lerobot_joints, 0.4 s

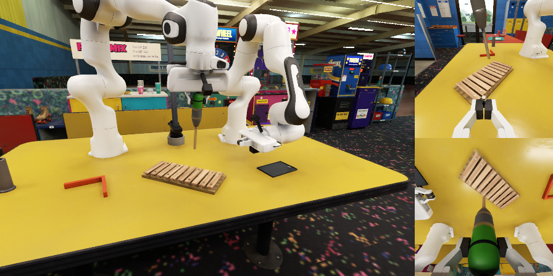R joints 36 8 3 110 8 73 36, 476 6 312, -23 -1 -97, 0 -100 1, 36. L joints 1 23 -5 143 85 87 14, 452 193 134, 0 -99 -11, -100 0 0, 2. Camera 1155 -174 401, -91 29 -30, 30 95 1
{"right_j1.pos": 35.9, "right_j2.pos": 8.1, "right_j3.pos": 3.0, "right_j4.pos": 109.6, "right_j5.pos": 7.9, "right_j6.pos": 72.9, "right_j7.pos": 35.9, "right_grip.pos": 45, "left_j1.pos": 0.5, "left_j2.pos": 22.8, "left_j3.pos": -4.9, "left_j4.pos": 143.2, "left_j5.pos": 85.2, "left_j6.pos": 86.7, "left_j7.pos": 14.0, "left_grip.pos": 2}

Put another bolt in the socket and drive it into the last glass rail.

{"right_j1.pos": 41.0, "right_j2.pos": 10.5, "right_j3.pos": 6.5, "right_j4.pos": 99.9, "right_j5.pos": 2.3, "right_j6.pos": 72.3, "right_j7.pos": 46.5, "right_grip.pos": 0, "left_j1.pos": 0.5, "left_j2.pos": 22.8, "left_j3.pos": -4.9, "left_j4.pos": 143.2, "left_j5.pos": 85.2, "left_j6.pos": 86.7, "left_j7.pos": 14.0, "left_grip.pos": 0}
